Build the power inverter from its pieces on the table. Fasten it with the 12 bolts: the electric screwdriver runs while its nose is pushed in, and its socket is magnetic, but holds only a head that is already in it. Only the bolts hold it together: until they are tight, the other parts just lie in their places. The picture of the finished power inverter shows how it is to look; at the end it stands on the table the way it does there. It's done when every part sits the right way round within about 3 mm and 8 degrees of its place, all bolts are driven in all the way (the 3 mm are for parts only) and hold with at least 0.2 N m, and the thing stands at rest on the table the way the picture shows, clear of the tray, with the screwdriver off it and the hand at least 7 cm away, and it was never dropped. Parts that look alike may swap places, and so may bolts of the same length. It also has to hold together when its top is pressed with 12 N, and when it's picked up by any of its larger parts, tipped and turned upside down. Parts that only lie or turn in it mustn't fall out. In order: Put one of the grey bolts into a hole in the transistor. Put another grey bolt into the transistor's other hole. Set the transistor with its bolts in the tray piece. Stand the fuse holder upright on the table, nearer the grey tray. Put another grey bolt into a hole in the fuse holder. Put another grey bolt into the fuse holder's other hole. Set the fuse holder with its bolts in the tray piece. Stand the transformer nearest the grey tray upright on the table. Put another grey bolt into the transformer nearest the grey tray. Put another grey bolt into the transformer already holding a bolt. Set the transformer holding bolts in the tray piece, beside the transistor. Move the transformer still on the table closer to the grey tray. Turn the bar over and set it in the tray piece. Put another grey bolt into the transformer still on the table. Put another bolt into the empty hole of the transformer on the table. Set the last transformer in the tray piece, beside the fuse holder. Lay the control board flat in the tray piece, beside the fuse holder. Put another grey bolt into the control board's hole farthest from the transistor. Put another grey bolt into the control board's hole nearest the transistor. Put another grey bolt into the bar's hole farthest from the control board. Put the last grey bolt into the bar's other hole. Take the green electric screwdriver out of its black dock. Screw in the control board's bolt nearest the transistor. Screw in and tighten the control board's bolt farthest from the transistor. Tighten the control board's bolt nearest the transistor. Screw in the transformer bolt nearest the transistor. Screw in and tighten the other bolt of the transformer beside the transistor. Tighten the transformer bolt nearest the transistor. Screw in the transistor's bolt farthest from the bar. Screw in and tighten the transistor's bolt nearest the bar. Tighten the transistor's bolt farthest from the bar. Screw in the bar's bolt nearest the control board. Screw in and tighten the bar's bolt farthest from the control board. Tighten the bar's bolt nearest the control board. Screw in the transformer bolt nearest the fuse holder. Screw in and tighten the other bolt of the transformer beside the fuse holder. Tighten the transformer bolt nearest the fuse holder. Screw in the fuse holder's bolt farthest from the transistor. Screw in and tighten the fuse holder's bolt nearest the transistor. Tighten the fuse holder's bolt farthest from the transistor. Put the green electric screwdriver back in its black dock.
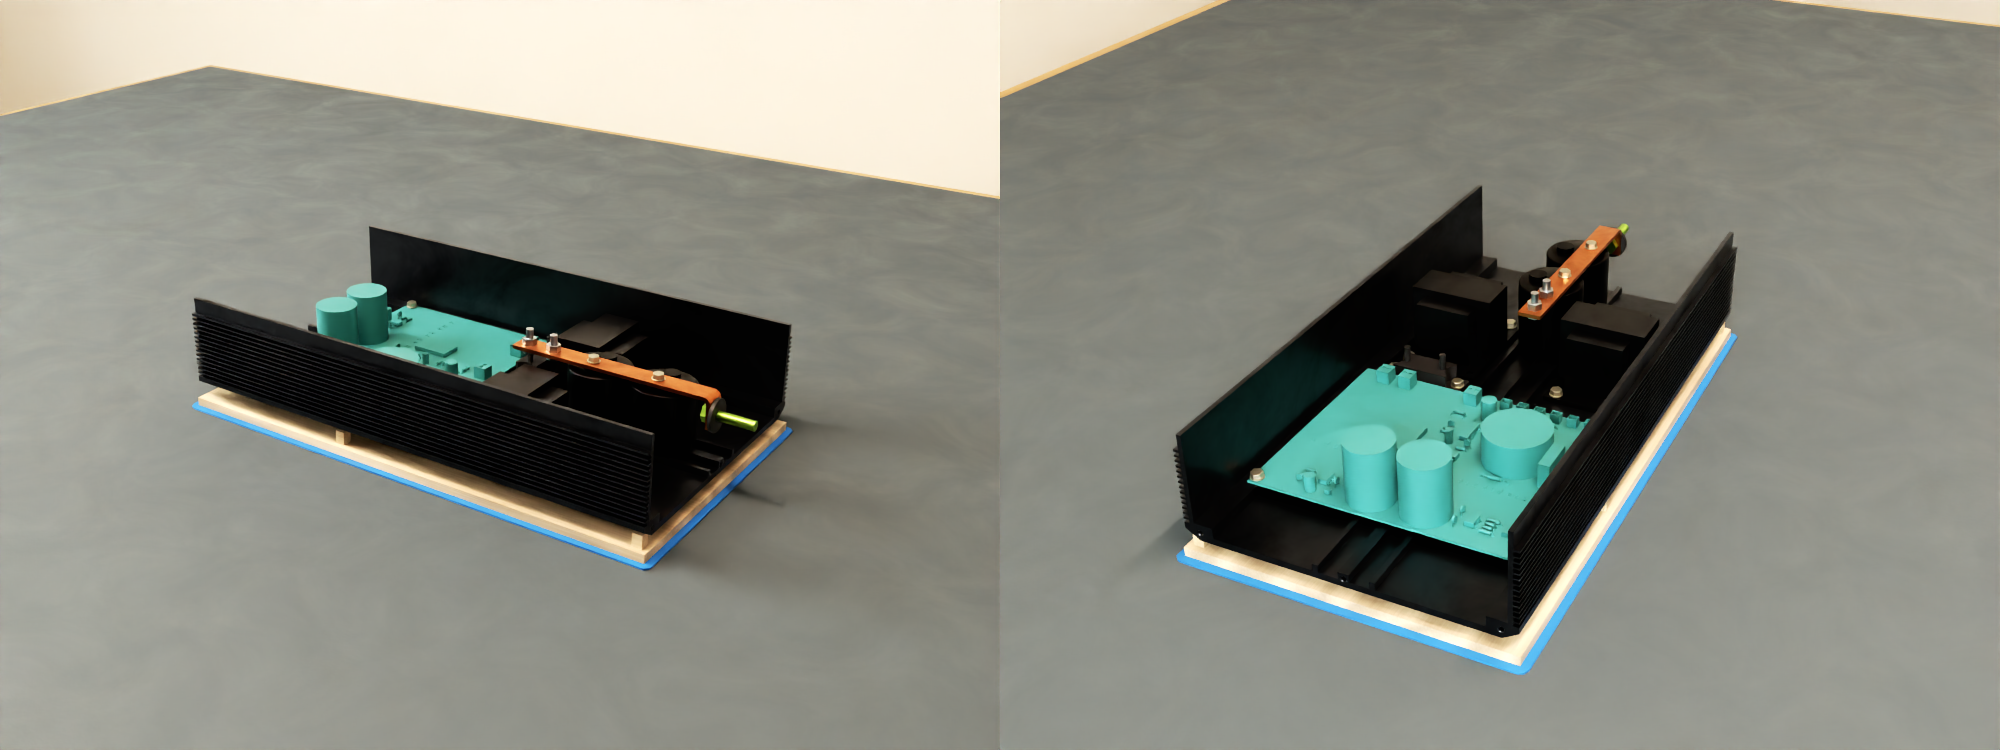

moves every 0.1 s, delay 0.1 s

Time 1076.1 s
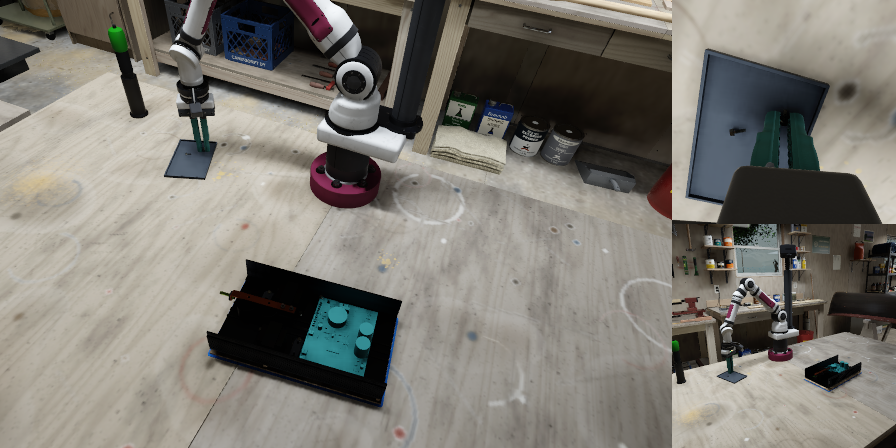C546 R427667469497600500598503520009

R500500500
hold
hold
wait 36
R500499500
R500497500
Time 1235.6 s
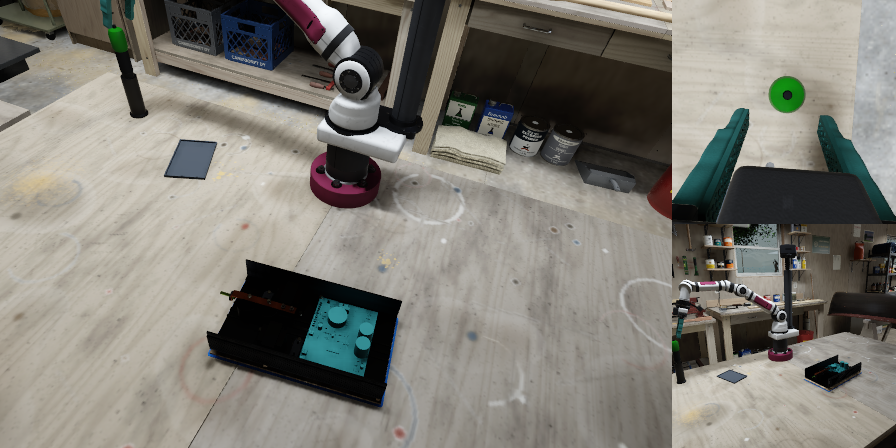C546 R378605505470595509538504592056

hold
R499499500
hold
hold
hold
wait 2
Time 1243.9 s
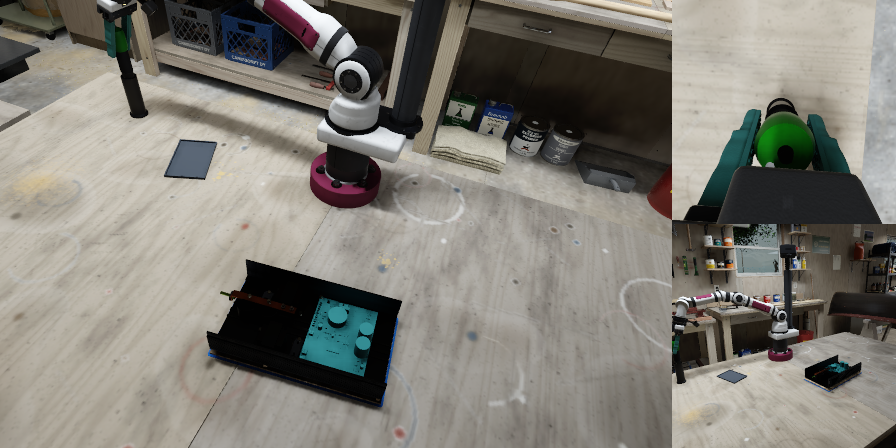C546 R372625507470595510538503592037

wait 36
R500499500
R500495500
R500488500
R501476500501500501500
R503466500501500503500
R505459498501500504500
R507457497502500504500
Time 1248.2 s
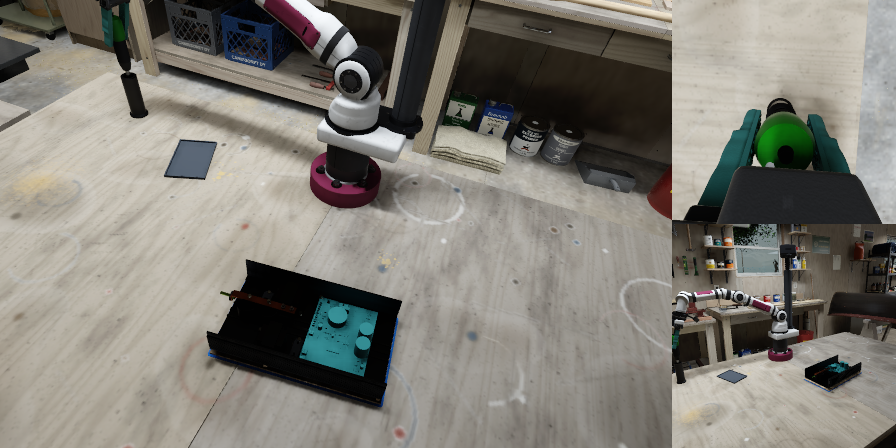C546 R373614507467594510538503592037

R507455497502500504500
R507456496501500504500
R508460491500501503500
R509465484499502501500
R510474473496504499500
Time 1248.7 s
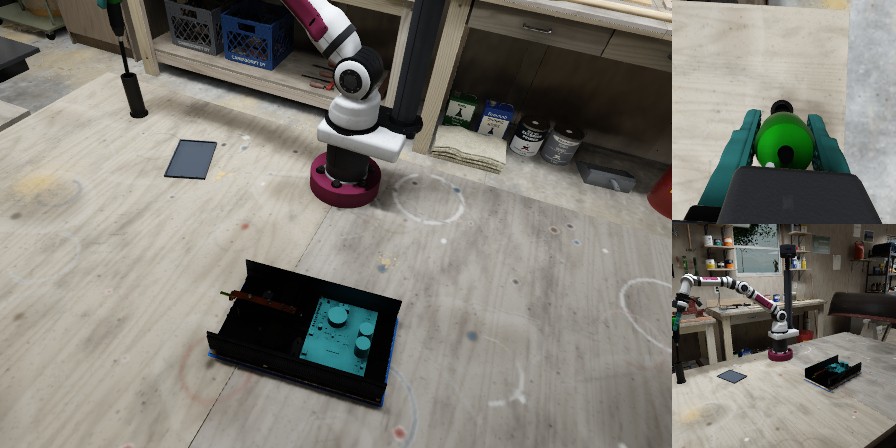C546 R377591504461591513539504592037

R512482462493505498500
R515489454492506498500
R517494450491508497500
R519496449491508496500
R521497449492508495500
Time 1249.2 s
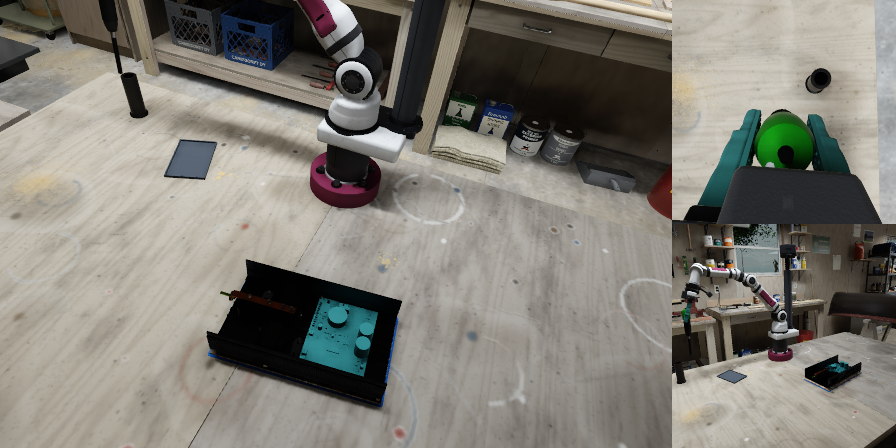C546 R384584482465594505550514586037

R523498449493508495500
R524498449493508495500
R525498450494508494500
R526498450494508494500
R527499451495508494500
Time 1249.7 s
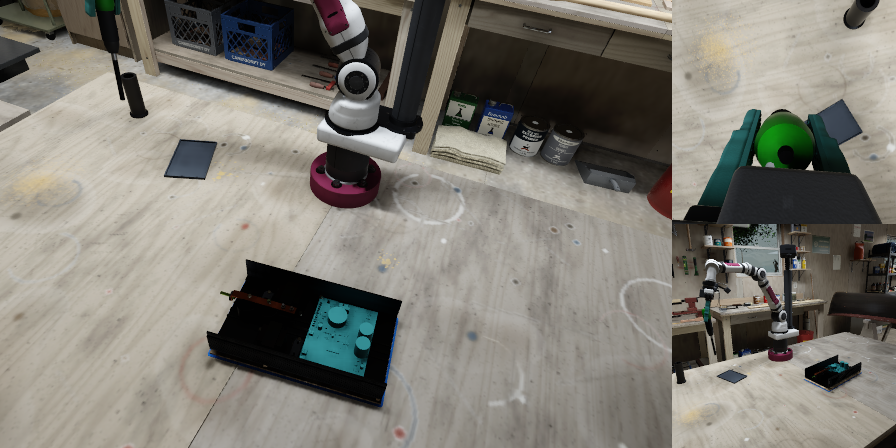C546 R395583455473596499563518576037

R529500452495509494500
R529501452496509493500
R530501453497509493500
R531502454498509494500
R532503455498509494500
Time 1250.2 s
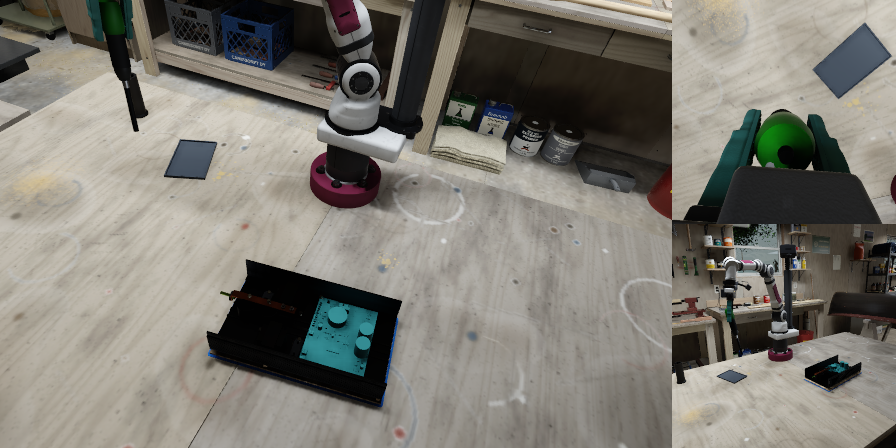C546 R410583430483598497576515563037

R533503456499509494500
R534503456500509494500
R535503457500509494500
R535504458500509494500
R537506459501509495500
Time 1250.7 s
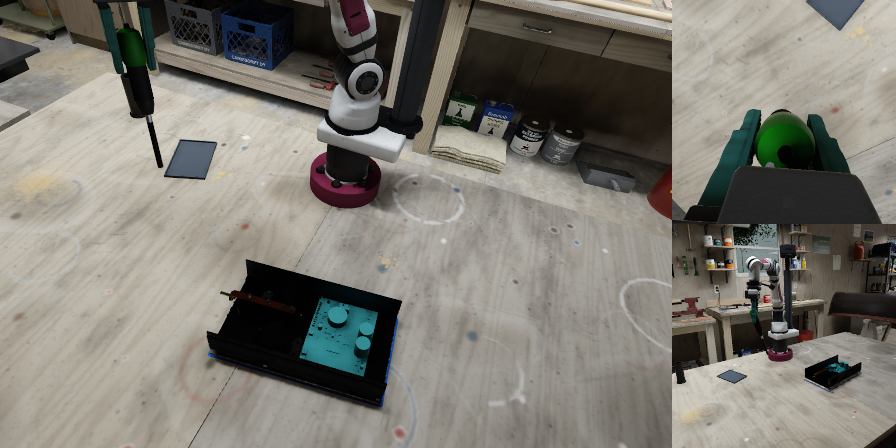C546 R427585407491600499586508550037

R538506460502509495500
R538506461502509496500
R538507462503510496500
R540508462504510496500
R540509463504509497500
